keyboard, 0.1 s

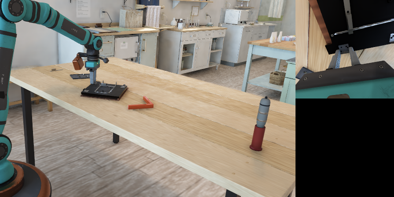R -288 496 1707, 1 100 0, -15 0 -99, 28. Base. Camera 1297, 2 32 95, 100 -7 0

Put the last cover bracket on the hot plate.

> a1 f1 w1 x28
